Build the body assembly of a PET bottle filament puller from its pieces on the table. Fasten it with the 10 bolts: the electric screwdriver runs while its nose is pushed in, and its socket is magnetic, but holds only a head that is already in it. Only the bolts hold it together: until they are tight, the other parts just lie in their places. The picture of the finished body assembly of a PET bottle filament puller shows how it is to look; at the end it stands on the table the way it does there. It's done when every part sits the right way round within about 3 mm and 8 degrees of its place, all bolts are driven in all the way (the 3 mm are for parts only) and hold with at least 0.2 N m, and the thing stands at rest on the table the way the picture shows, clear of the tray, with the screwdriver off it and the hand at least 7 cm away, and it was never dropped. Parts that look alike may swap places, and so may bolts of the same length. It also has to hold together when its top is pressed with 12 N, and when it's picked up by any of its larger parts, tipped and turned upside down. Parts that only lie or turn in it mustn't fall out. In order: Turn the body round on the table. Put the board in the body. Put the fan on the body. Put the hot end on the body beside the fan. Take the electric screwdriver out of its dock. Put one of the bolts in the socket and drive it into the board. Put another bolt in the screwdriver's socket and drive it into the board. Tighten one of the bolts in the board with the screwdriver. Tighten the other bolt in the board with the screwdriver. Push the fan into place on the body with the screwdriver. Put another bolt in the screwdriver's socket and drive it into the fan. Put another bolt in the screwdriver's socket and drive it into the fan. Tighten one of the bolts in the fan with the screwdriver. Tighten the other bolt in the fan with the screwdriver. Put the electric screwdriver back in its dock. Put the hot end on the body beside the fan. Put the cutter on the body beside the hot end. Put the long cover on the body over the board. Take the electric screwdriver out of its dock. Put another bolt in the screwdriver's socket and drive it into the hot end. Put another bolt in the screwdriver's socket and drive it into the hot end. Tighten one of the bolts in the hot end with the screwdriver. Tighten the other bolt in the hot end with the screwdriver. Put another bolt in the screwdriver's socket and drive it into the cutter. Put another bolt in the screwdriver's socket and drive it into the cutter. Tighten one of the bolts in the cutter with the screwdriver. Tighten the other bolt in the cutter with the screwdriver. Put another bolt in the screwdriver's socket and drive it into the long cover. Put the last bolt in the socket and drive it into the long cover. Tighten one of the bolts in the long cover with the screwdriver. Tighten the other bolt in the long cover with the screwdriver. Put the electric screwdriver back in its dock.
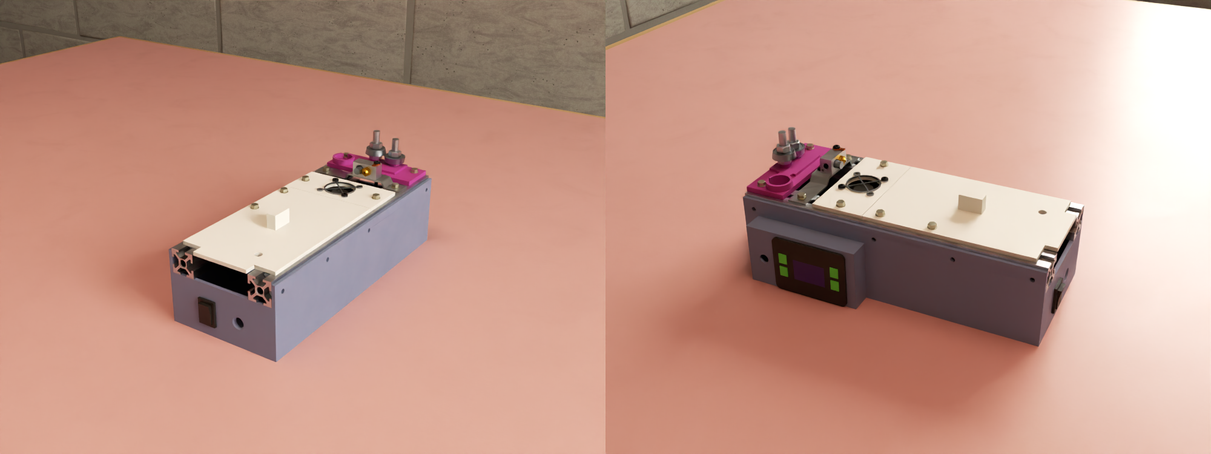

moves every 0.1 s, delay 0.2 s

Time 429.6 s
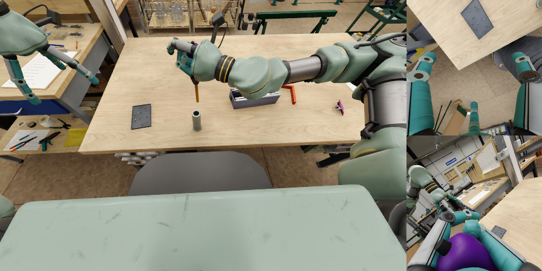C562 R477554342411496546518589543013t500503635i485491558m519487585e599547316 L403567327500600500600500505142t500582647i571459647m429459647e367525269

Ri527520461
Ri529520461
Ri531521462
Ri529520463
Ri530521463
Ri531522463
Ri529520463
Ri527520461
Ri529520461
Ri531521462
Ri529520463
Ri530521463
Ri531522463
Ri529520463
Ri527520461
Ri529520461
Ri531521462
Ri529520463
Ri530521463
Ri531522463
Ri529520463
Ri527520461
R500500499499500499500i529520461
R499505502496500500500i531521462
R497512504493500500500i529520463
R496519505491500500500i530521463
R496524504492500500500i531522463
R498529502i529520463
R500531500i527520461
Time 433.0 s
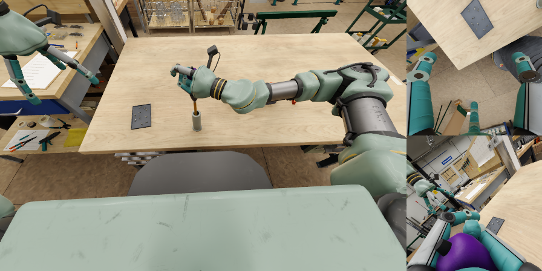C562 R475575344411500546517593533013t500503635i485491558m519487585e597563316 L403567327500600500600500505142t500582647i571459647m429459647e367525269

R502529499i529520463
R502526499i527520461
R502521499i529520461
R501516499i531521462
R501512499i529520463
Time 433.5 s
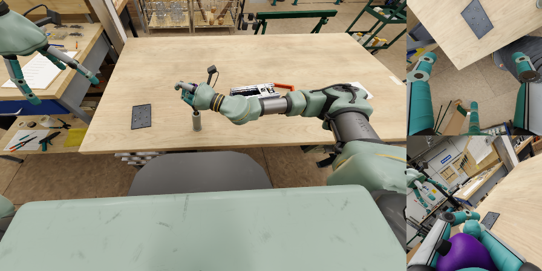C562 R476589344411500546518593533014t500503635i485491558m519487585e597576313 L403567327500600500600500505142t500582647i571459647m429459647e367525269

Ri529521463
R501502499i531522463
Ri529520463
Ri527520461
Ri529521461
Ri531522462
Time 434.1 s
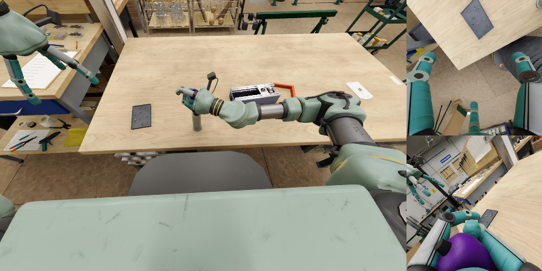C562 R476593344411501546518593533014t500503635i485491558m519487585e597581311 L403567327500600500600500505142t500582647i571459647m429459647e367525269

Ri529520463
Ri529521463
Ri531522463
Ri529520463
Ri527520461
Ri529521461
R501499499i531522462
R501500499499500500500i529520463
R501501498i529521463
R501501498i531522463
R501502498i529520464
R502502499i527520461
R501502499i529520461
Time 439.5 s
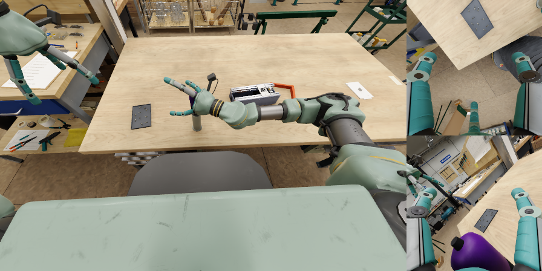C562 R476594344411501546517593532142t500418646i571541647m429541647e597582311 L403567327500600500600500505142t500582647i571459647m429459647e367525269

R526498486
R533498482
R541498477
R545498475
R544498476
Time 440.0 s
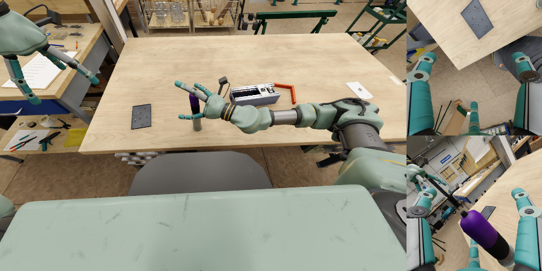C562 R489594338411501546517593532142t500418646i571541647m429541647e610581302 L403567327500600500600500505142t500582647i571459647m429459647e367525269

R537498481
R527499486
R516499491
R507499495
hold
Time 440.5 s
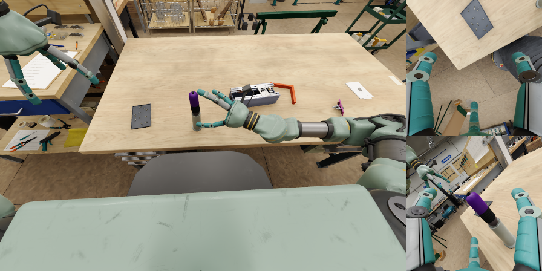C562 R503594330411501546517593532142t500418646i571541647m429541647e622580290 L402567327500600500600500505142t500582647i571459647m429459647e366525269

hold
hold
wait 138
R501501498502500500500
R501507497505500499500
R500513496508500499500
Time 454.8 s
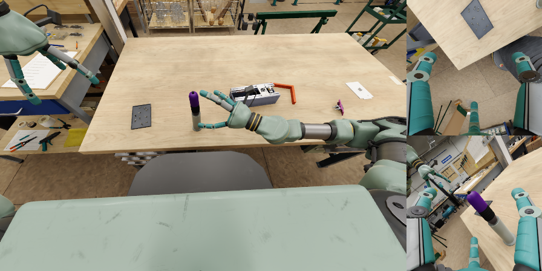C562 R504594329411500546517593532142t500418646i571541647m429541647e624581288 L403567327500600500600500505142t500582647i571459647m429459647e366525269

R500514496509500499500
R500512496507500500500
R500506498504500500500
hold
hold
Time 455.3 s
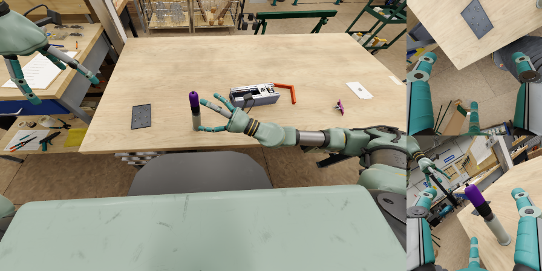C562 R504600328411496546518589542142t500418646i571541647m429541647e623588284 L403567327500600500600500505142t500582647i571459647m429459647e366525269

hold
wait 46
R496499500
R489499504
R480499509
R472499515
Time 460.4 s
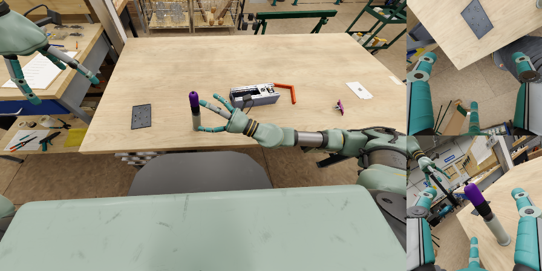C562 R503600329411496546518589542142t500418646i571541647m429541647e622588285 L403567327500600500600500505142t500582647i571459647m429459647e366525269

R466499517
R464499518
R466499516e467500531
R470499515
R475499512
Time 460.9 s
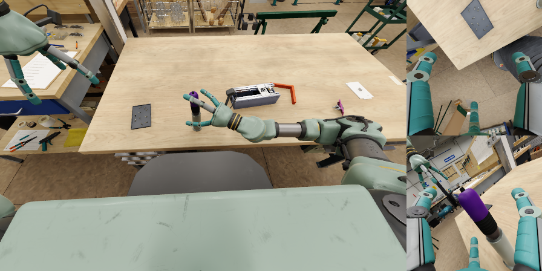C562 R490600336411496546518589542142t500418646i571541647m429541647e612590296 L403567327500600500600500505142t500582647i571459647m429459647e367525269

R481498509
R485498507
R488498506
R491498505
hold
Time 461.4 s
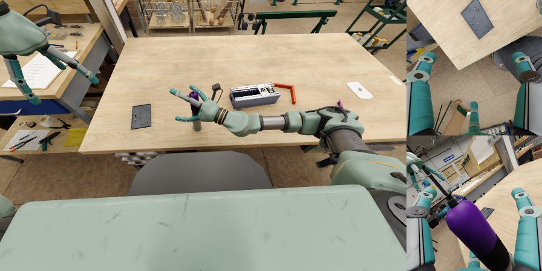C562 R479600341411496546518589543142t500418646i571541647m429541647e601590305 L403567327500600500600500505142t500582647i571459647m429459647e367525269

hold
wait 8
Rt500503502i491494503m510494504
R500499499t500519505i444466500m557467500
Rt500549504i408445462m593446462
Rt500563495i415451409m586451409
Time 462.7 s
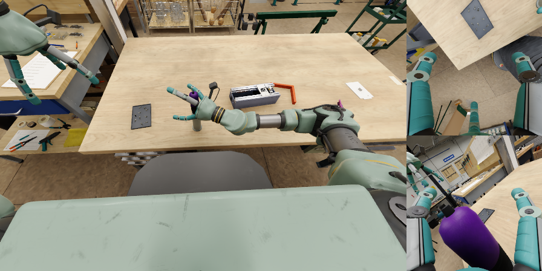C562 R478600342411496546518589542142t500419647i569540647m430540647e599590306 L403567327500600500600500505142t500582647i571459647m429459647e367525269

Rt500553490i469485378m531483378
Rt500532488i494513388m505510387
Rt500516490i523525436m477516414
Rt500515490i522517454m472523429
Rt500510493i523516455m467525431
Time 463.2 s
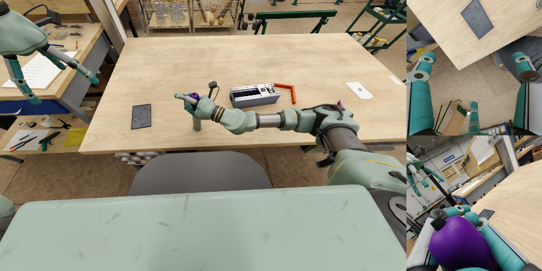C562 R477599343411496546518588543026t500486644i482488564m521483590e598590307 L402567327500600500600500505142t500582647i571459647m429459647e367525269

Rt500508495i526517455m464526432
Rt500506496i529518458m463527433
Rt500507496i528518459m464526433
Rt500507497i528517461m463524433
Rt500508497i528517459m464525433
Rt500507498m463523433
Ri529516459m463523433
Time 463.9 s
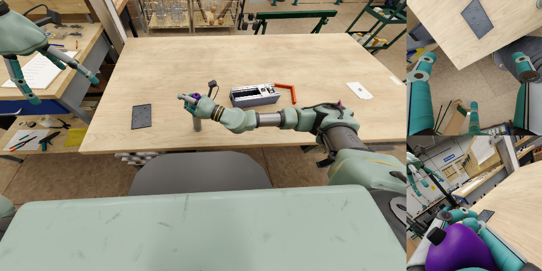C562 R477598343411496545519588544013t500499634i487491559m520484587e598589307 L403567327500600500600500505142t500582647i571459647m429459647e367525269

Rt500506498m462522433
Rt500507498
R504504495t500507498
Ri530515460
Rt500506498m462521433
R504502495i531515461m461520434
R504495495i530514460
R504487495i531515461
R504478495i530514460
R503467496499501500500i531515462m461518434
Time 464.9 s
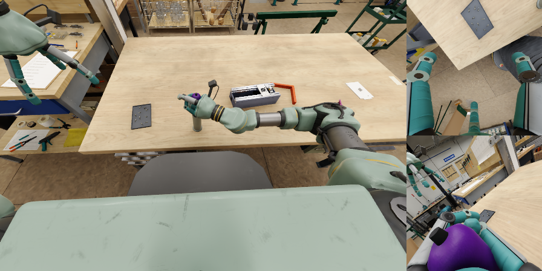C562 R477598343411496545518588543013t500503636i487492559m520486587e599589307 L403567327500600500600500505142t500582647i571459647m429459647e367525269

R503455496
R501444498i530514460
R501438499t500504498i531515462m461517434
R501438499
R501442500i530514460
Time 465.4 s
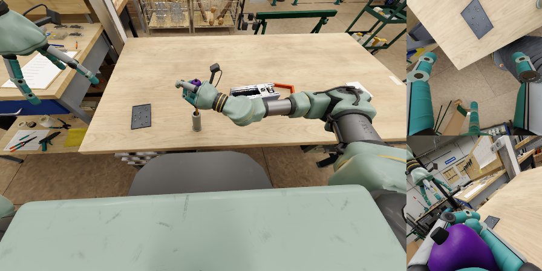C562 R477580342411495546518589543013t500504636i487492558m520486587e599577312 L402567327500600500600500505142t500582647i571459647m429459647e366525269

R501451499i531515462m460516434
R501463499500500499500t500503499
R501476499i530514460
R501487499i531515462
Rm460515434
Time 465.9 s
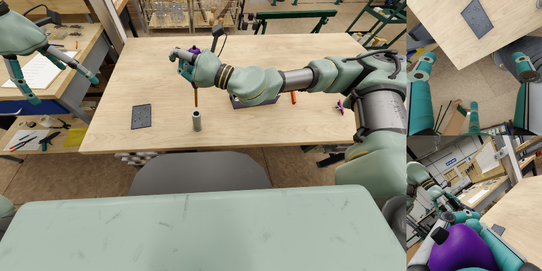C562 R477557342411496546518589543012t500503636i487492558m520486587e600553316 L403567327500600500600500505142t500582647i571459647m429459647e367525269

Rt500503498i529515460
Ri531516462
Ri530516462
Ri529515460
Ri530516462
Rt500502499m459514435
Ri529515460
Ri530516462
B501497500
Ri529516460 B506489500
Ri530517462 B513476500
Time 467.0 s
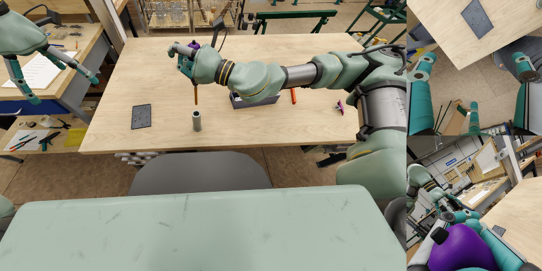C562 R477556342411496546518589543012t500503636i487492558m520486587e600553316 L403567327500600500600500505142t500582647i571459647m429459647e367525269

B520464500
Ri529516460 B524454500
Ri530517462 B527448499
B528447499
Ri529516460 B527451500
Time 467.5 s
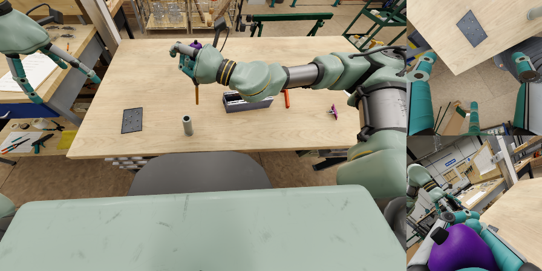C560 R485554349411496545518589543012t500503636i487492558m520486587e611550325 L410564333500600500600500506142t500582647i571459647m429459647e377521277

Ri530517462 B523458500
B517467500
Ri528516460 B510480500
Ri530517462
Ri529517462
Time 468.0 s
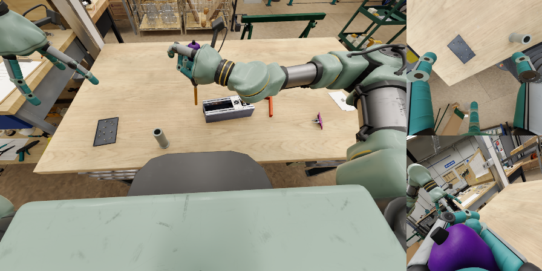C561 R477558342411496546518589542012t500503636i487492558m520486587e598554316 L402568327500600500600500505142t500582647i571459647m429459647e365526268

Ri528517460
Ri530517462
Ri529517462
Ri528517460
Rt500503499i529518462
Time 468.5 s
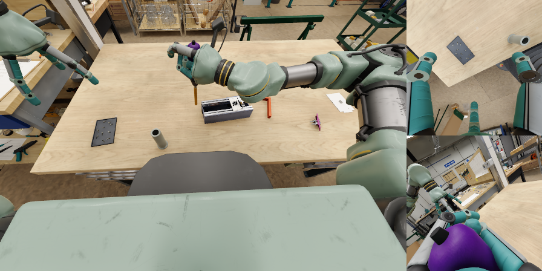C561 R476558342411496546518588543012t500503636i487492558m520486587e599554317 L401569327500600500600500505142t500582647i571459647m429459647e366527269

hold
Ri528517460
Ri529518462
Rt500503497
Rt500505495i528517460
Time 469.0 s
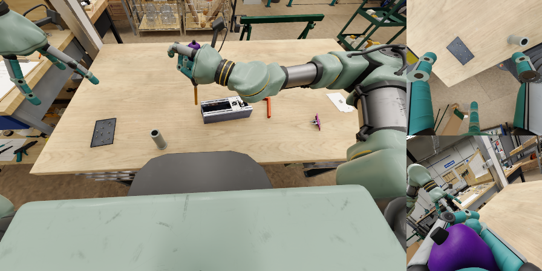C561 R479555345411496545518589543012t500502637i487492558m520486587e601551320 L404565329500600500600500505142t500582647i571459647m429459647e368523271

Rt500504498i529518462
hold
Ri528517460
Ri529518462
hold
Ri528517460
Ri529518462
hold
Ri528517460
Ri529518463
Ri529518462
Ri528518460
Ri529518463
Ri529518462
Ri528518460
Ri529518463
Ri529518462
Ri528518460
Ri529518463
Ri529518462
Ri528518460
Ri529519463
Ri529518462
Ri528518461
Ri529519463
Ri529519462
Ri527518461
Ri529519463
Ri528519462
Ri527518461
Ri529519463
Ri528519462
Ri527518461
Ri529519463
Ri528519462
Ri527518461
Ri529519463
Ri528519462
Ri527518461
Ri529519463
Ri528519462
Rt500503499i527518461
Ri529519463
Ri528519462
Rt500505496i527518461
Rt500503498i529519463
Rt500503498i528519462
Ri527518461
Ri529519463
Ri528519462
Ri527518461
Ri529519463
Ri528519462
Ri527518461
Ri529519463
Ri528519462
Ri527518461
Ri529519463
Ri528519462
Rt500503498i527518461
Ri529519463
Ri528519462
Ri527518461
Ri529519463
Ri528519462
Ri527518461
Rt500503498i529519463
Ri528519462
Ri527518461
Rt500503499i529519463
Ri528519462
Rt500504499i527519461
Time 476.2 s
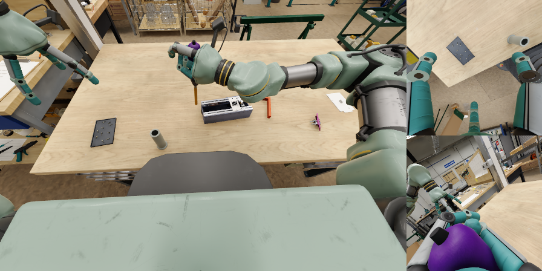C561 R479555345411496545518589543012t500503636i487492558m520486587e601551320 L404565330500600500600500505142t500582647i571459647m429459647e369523271

Ri529519463 Lt500499500i499501500m501500500
R499497503500501499500i528519462 L499504499t500498501i498501501m502501501
R495496511500503499500i527519461 L496513500501499500500t500488504i484509505m516509505
R489493521500506500500i529519463 L491527502503497499500t500477505i471517506m529517506
R483491529501508500500t500503498i528519462 L487538504504496499500t500465504i454527502m546527502
R477489535501511500500i527519461 L483547505504496499500t500464500i453527494m547527494
R474487539501513500500i528519463 L482551506505496499500t500472495i465520489m535521489
R472486541500514500500i528519462 L481554506505495498500t500515496i518490496m482490496
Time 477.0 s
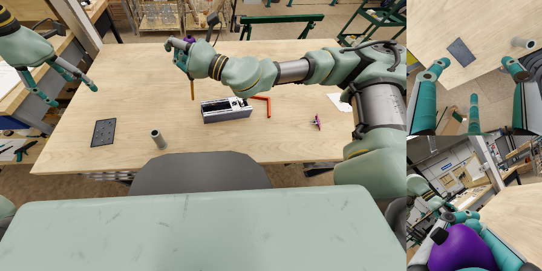C561 R475553352414495550520588542012t500503636i487492558m520486587e596550323 L401574331501600502600499508091t500559652i544475653m456475653e366529269

R472485542500515500500i527519461 L480555507505495498500t500524496i537479500m463479500
R471484541500516499500i528519463 L480555508505495498500t500531497i543475501m457475501
R470485539499517499500i528519462 L480556509506495499500t500520498i529483499m471483499
R471486535499517499500i527519461 L481553508505495499500
R472486529498516499500i528519463 L483547507505495499500i507496499m493496499
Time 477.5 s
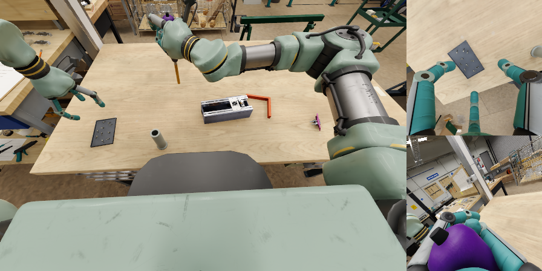C561 R463548372426494568528588538013t500503636i487492558m520486586e576546329 L392599335503600509599496515097t500561647i547473648m453473648e362542264

R477488522498513499500i528519462 L486536505504496498500
R483490514498510500500i527519461 L491526503
R491493508499507500500i529519463 L495515501502499500500
Ri528519462
Ri527519461
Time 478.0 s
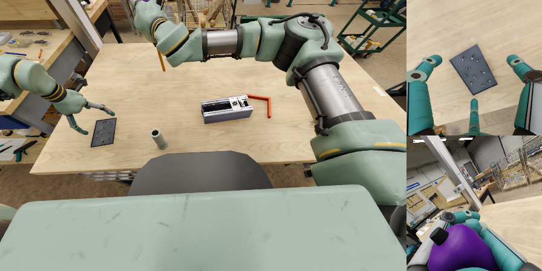C561 R451544385443496582536589529013t500503636i487492558m520486586e556542331 L385620338505599515597492521130t500573647i563464647m437464647e362550262

Ri529519463
Rt500502499i528519462
Ri527519461
Ri528519463
hold
Ri527519461
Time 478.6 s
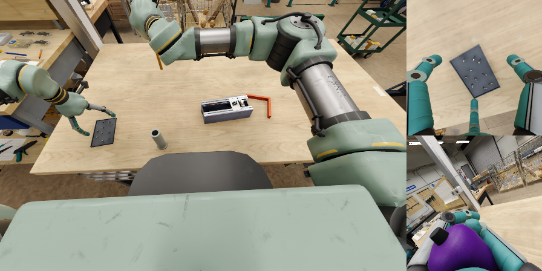C561 R450543386446496584537589528012t500503636i487492558m520486586e552542331 L384622338504599516597492522130t500573647i563464647m437464647e362550262

Ri528519463
hold
Rt500503498i527519461
Ri528519463 Lt500502500i502498500m498498500
Lt500505500i505497500m495497500
Ri527519461 Lt500507500i507496500m493496500
Ri528519463 Lt500506500i506497500m494497500
Rt500503499
Ri527519461
Ri528519463
hold
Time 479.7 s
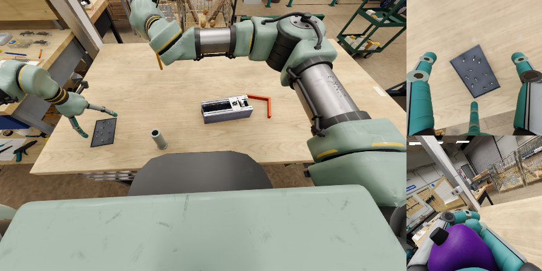C561 R450543386446496584537589528012t500503636i487492558m520486586e553542331 L384622338504599516597492522142t500582647i571459647m429459647e362550262

R501497498i527519461
Ri528519463
hold
Rt500504498i527519461
Ri528519463
hold
Ri527519461
Ri528519463
hold
Ri527519461
Ri528519463
Rt500503498
Ri527519461
Ri528519463
hold
Ri527519461
Ri528519463
hold
Ri527519461
Ri528519463
hold
Ri527519461
Ri528519463
hold
Ri527519461
Ri528519463
hold
Ri527519461
Ri528519463
hold
Ri527519461
Ri528519463
hold
Ri527519461
Ri528519463
hold
Ri527519461
Ri528519463
hold
Ri527519461
Ri528519463
hold
Ri527519461
Ri528519463
hold
Ri527519461
Ri528519463
hold
Ri527519461
Ri528519463
hold
Ri527519461
Ri528519463
L501499499500501500500t500495500i496502500m504502500
Ri527519461 L502500498500506501500t500488500i489506500m511506500
Ri528519463 L502501497499514502500t500488500
L503503496499524504500t500490500i491505500m509505500
Ri527519461 L504505495498531505500t500494500i491505500m509505500
Ri528519463 L504507494498537506500t500495500i490506500m510506500e503497509
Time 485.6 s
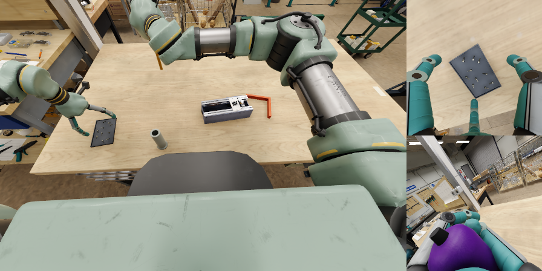C561 R450543386446496584537589528013t500503635i487492558m520486586e553542331 L385622338504599516599493514127t500571647i562464647m438464647e362550262

L504507494498541506500t500495500i490506500m510506500
Ri527519461 L504507494498543506500t500494500i490506500m510506500
Ri528519463 L505508493497543506500t500493500i490506500m510506500
L505508493497543505500t500492500i490506500m510506500
Ri527519461 L505507494497543504500t500492499i490506496m510506496
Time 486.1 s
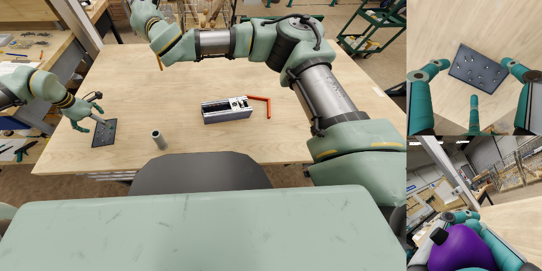C561 R447544383446496584537589528013t500503635i487492558m520486586e549543328 L382628333503599510588502452097t500561647i547473647m453473647e359550262

Ri528519463 L505507494497543503500t500492500i490506492m510506492
L505507494497542503500t500492500i489506488m511506488
Ri527519461 L505507494497539503500t500489497i490506489m510506489
Ri528519463 L505506495497534502500t500488493i490505493m510505493
L504504496497526501500t500488490i491505497m509505497
